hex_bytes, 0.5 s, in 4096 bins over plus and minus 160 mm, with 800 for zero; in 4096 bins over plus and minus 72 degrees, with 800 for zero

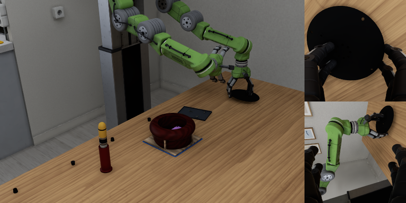R 279 616 1628, 43 31 85, -13 95 -29, 126, tips 19 -74 147, 18 74 147, -18 73 147, -18 -74 147. L 418 856 1845, 1 100 0, -100 1 -8, 86, tips 18 56 150, 18 -46 151, -18 -45 151, -18 52 151. Base. Camera 883, -2 43 90, 100 4 0

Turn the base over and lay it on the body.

8078038028008008000008008008008008008008008008008008008008047FD80F8008008000008018CC7D98006BD7CC8006B77D780092F7DF800800800
